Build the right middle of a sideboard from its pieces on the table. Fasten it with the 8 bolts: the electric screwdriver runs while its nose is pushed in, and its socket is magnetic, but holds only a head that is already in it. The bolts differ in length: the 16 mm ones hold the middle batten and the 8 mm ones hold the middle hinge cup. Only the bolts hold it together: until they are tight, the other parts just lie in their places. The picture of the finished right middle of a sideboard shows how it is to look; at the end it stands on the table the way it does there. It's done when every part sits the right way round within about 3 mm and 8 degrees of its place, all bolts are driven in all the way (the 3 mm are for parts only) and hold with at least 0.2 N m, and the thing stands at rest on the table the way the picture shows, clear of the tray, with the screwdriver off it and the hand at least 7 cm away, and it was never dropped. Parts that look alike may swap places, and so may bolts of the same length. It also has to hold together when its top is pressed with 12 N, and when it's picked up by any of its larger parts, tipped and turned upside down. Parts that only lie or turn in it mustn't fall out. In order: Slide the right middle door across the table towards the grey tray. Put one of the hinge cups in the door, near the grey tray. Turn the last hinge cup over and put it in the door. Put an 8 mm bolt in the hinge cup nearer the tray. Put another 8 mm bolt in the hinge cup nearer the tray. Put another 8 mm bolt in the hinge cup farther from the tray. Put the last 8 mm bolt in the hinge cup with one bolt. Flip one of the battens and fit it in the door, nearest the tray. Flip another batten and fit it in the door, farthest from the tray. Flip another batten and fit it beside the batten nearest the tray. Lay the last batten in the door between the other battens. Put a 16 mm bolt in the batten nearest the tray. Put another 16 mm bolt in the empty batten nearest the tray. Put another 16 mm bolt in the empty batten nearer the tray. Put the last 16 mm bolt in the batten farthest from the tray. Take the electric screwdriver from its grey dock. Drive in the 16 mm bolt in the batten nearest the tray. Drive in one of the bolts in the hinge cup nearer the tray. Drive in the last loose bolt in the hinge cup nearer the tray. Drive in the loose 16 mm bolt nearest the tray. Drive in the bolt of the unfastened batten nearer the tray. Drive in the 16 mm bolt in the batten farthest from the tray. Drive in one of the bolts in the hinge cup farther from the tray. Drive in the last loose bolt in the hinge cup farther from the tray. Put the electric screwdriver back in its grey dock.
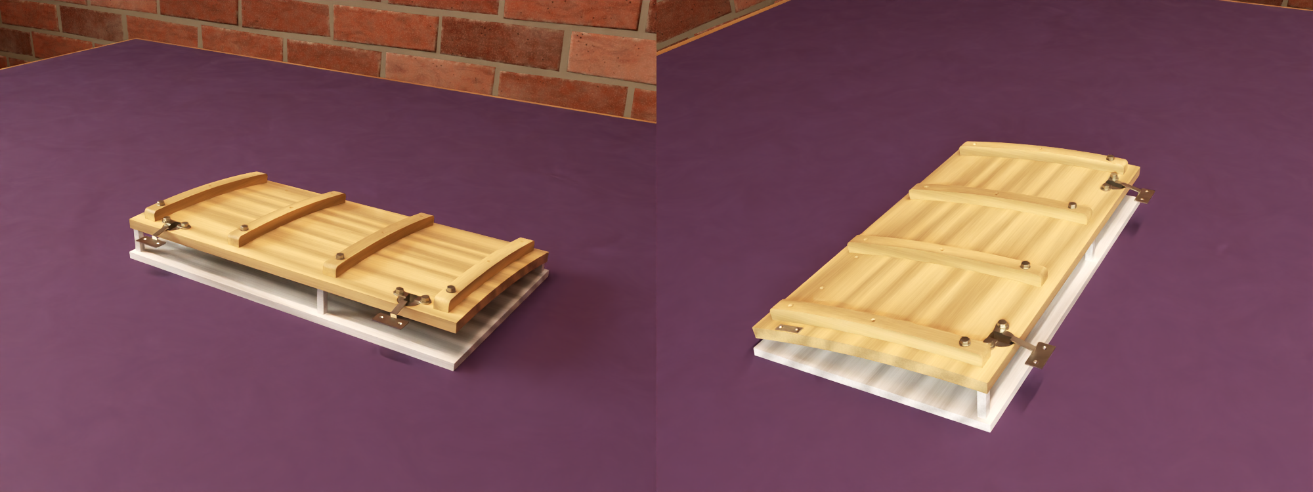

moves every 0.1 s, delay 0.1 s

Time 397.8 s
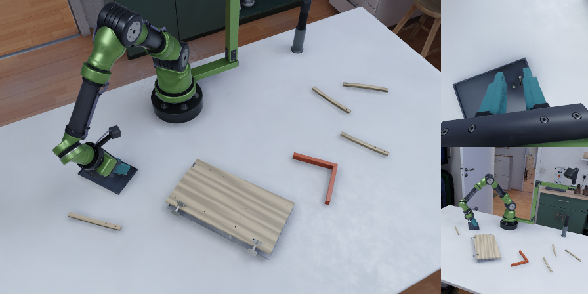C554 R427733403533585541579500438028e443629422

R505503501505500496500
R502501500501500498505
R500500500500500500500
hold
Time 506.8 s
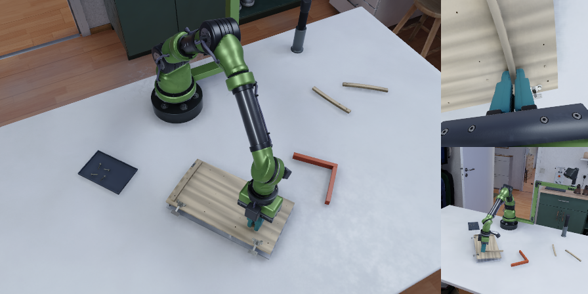C554 R519730355494599489584499446009e496635425

R491486498496499491500
R483485496494498483500
R477487495491497477500
R476491495490497476500
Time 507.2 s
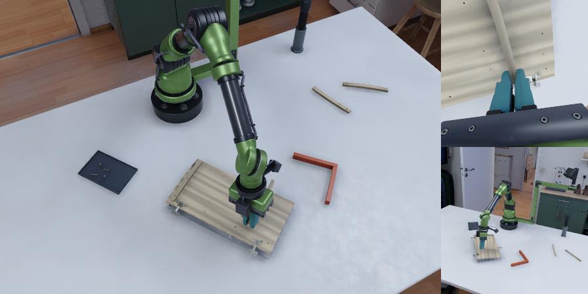C554 R513724354514597482583478449009e482626428

R477496495491498477500e455490500
R477499495491498478500e458496496
R478502495491499479500
R478505495491499479500
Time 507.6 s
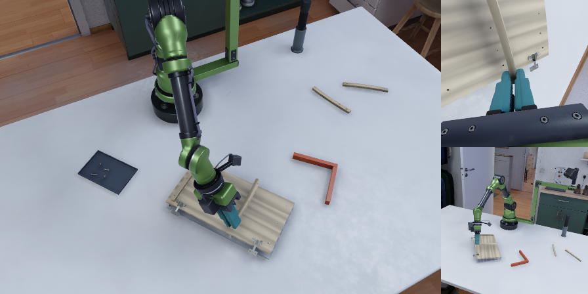C554 R503723352546583469571444457009e461623426

R478506496491499479500
R480507496492499481500
R484509497494500486500e466519489
R490508498496500491500
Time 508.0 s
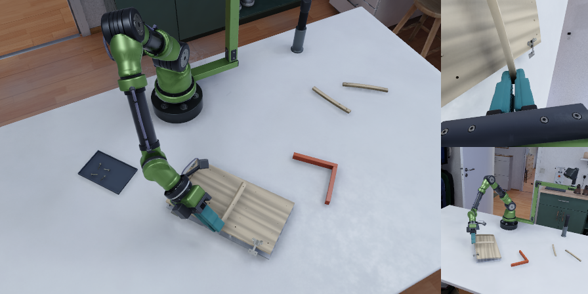C554 R494726351568562461551421466009e440631421

R495505499497500496500e494507495
hold
R499501500500500500500
hold
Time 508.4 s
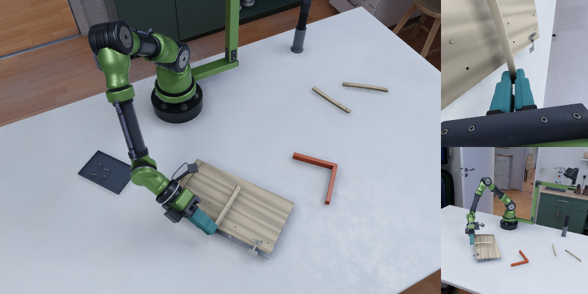C554 R492728350571556458547417469009e438633419

hold
R500500500
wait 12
R500501500
R500504501
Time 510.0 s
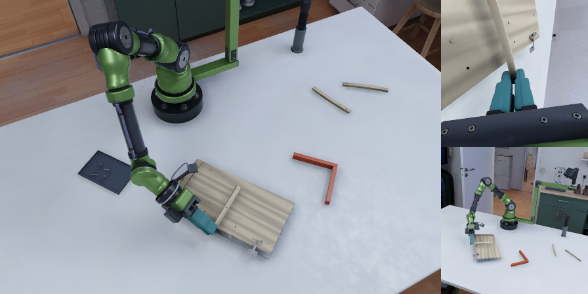C554 R492728350572556458547417468009e438633419

R500506501
R500506501
R500505500
hold
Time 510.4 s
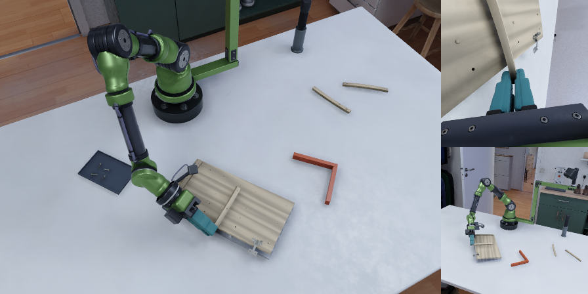C554 R492731351572556458547417468009e437635418

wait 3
R499500500500500500518
hold
R500500500
hold
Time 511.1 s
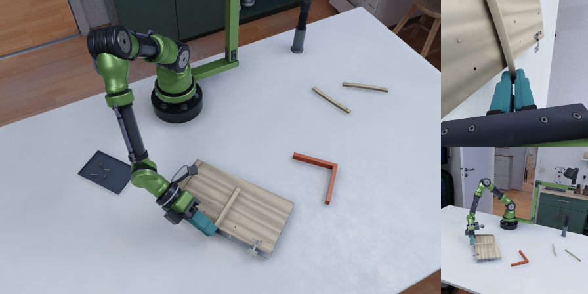C554 R492731351571556458547417468014e437635418

hold
hold
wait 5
Re509497499
hold
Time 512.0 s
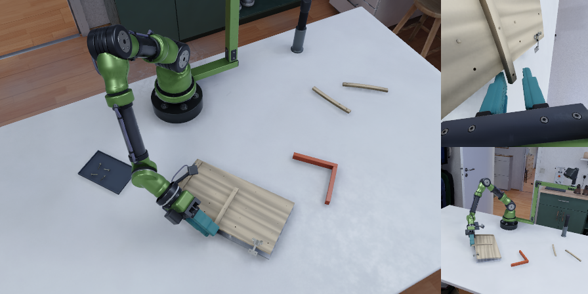C554 R492731351572556458547417468027e439635418

hold
hold
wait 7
R499499500
R498497500
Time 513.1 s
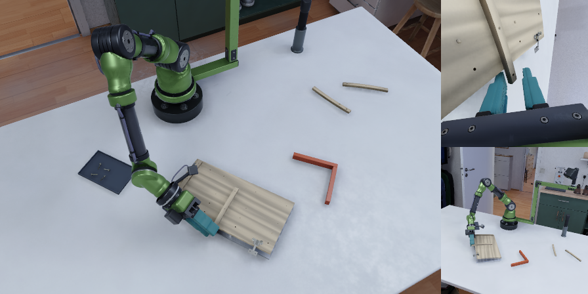C554 R492731351572556458547417468027e440634418

R496494501
R494491502500500500504
R494487501501499502500
R495483501503499504507
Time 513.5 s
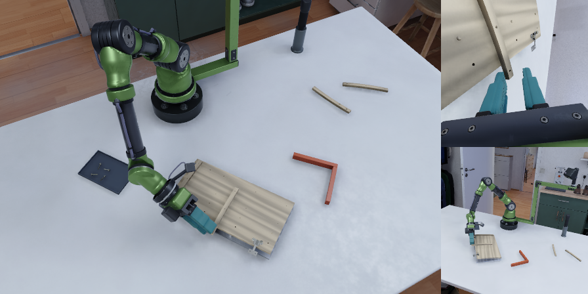C554 R489727351571557459548418468031e441631421

R499482502506499509500
R504483504509498516508
R507486506512498522500
R509490508514498527508
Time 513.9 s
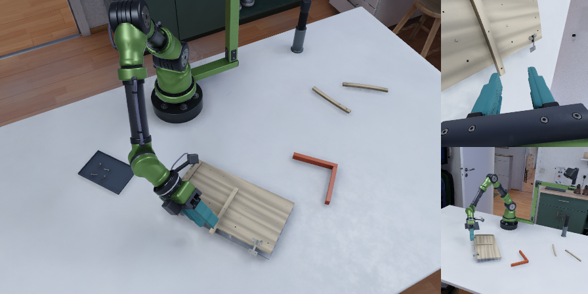C554 R490719353557577470565436460042e454623428

R509495509515498530500
R507499508516498531506
R505502507514499528500
R503504507511499524500
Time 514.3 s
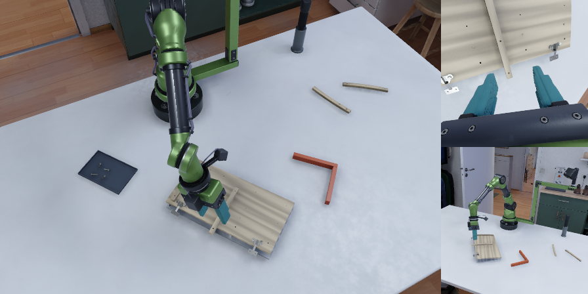C554 R494718357518598491586480452056e473623428

R502504505508499517500
R502504503505500511500
R501503502503500505500
R500501500501500501505
